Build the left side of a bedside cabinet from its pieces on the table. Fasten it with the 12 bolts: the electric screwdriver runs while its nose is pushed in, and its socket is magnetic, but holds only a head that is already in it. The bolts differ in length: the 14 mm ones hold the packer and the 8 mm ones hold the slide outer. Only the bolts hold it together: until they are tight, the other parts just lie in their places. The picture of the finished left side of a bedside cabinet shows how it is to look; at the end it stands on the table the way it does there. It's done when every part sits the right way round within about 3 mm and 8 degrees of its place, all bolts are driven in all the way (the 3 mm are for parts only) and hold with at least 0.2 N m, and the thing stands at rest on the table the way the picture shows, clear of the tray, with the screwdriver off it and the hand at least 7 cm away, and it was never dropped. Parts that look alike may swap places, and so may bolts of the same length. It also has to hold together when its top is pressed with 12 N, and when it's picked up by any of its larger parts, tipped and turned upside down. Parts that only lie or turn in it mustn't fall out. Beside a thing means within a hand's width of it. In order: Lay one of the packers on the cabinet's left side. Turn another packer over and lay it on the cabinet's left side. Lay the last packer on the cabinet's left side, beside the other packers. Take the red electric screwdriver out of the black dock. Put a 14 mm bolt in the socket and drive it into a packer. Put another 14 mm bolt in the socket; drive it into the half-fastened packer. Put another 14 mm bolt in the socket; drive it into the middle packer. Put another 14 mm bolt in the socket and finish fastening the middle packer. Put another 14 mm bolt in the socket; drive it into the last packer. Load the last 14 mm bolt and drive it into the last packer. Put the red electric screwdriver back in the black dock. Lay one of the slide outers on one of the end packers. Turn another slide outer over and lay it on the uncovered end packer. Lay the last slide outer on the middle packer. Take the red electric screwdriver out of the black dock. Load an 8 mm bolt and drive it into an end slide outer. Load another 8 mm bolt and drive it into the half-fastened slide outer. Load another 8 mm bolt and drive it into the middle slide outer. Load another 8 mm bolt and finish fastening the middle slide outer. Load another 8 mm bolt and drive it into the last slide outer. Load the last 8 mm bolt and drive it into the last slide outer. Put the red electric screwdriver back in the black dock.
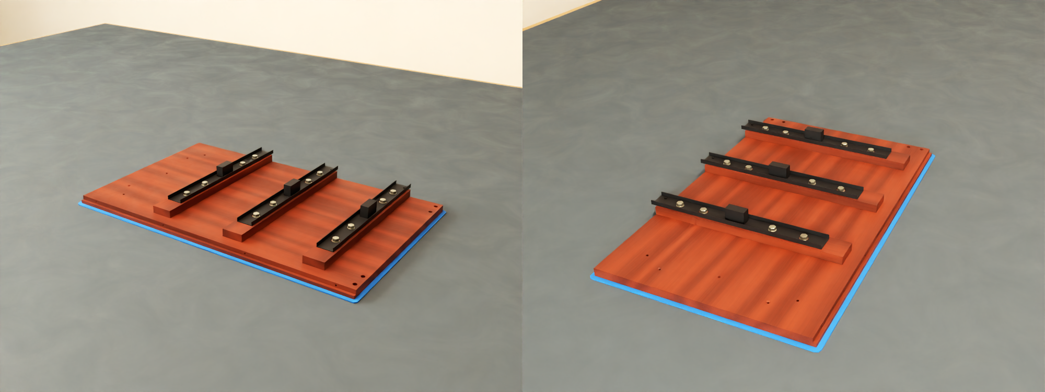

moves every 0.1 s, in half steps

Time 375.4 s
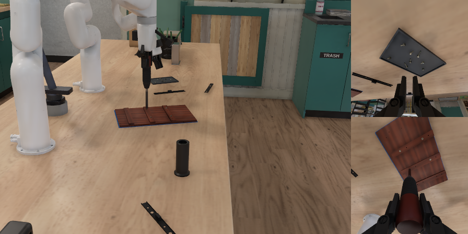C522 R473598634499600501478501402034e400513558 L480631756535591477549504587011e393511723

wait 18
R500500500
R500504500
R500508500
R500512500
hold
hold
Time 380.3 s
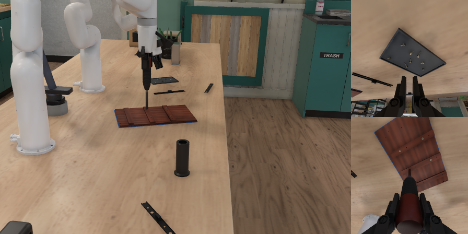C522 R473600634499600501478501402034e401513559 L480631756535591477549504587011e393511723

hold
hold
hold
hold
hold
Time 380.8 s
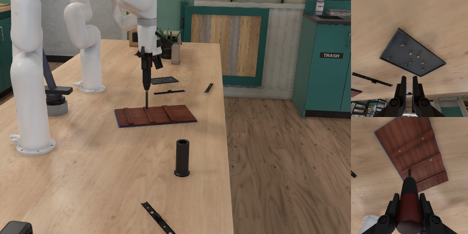C522 R473600634499600501478501402034e401513559 L480631756535591477549504587011e393511723

hold
hold
hold
R498512498
hold
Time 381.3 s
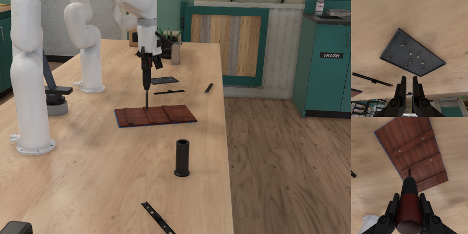C522 R473600634499600501478501402034e401513559 L480631756535591477549504587011e393511723

hold
hold
hold
hold
hold
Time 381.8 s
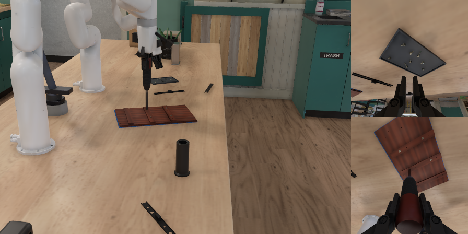C522 R473600634499600501478501402034e401513559 L480631756535591477549504587011e393511723

hold
R500512500
hold
hold
hold
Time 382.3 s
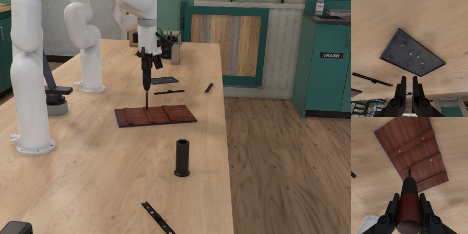C522 R473600634499600501478501402034e401513559 L480631756535591477549504587011e393511723

hold
R498510498
hold
hold
hold
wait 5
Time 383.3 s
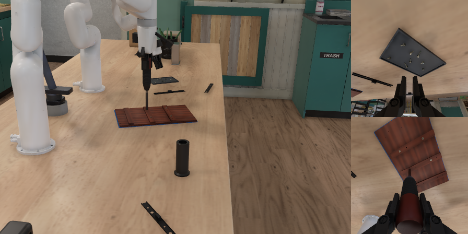C522 R473600634499600501478501402034e401513559 L480631756535591477549504587011e393511723

R498494498
R499456496
R499436496
R500444498
R500482498
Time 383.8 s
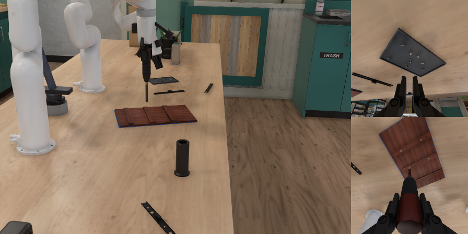C522 R472591633499600501478501402034e398512558 L480631756535591477549504587011e393511723

R500500498
R502494500500500500500
hold
hold
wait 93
L500502500
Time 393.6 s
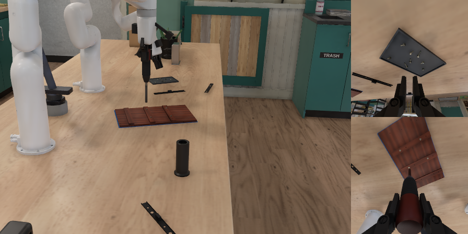C522 R472591633499600501478501402034e398512558 L480631756535591477549504587011e393511723

L502508498
L507516495
L514526491
L516534489
L518540489500500500500
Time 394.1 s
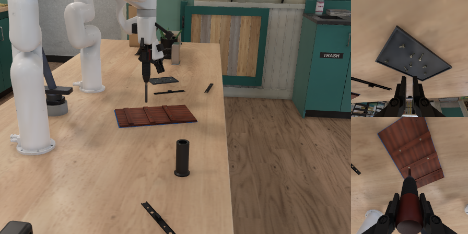C522 R472591633499600501478501402034e398512558 L482637754534591477549504587011e402511722

L518542491
L516538491
L509532494
L507522497
L502516498
